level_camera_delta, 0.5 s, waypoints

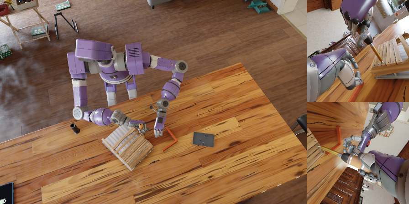R -148 1423 642, 46 36 -81, 86 5 51, 0, tips 66 96 79, 21 31 75, 5 28 62, -11 27 53. L -81 1531 695, -8 89 -45, 16 45 88, 2, tips 17 -34 106, 18 -60 108, 6 -43 74, -10 -40 66. Base. Camera 2397, -6 84 53, 100 7 0

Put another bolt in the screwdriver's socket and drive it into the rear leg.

R500501501500500500500t498500501i500500495m501502497r500503497 L500500500500500500501t500500500i500500500m500500500r500500500
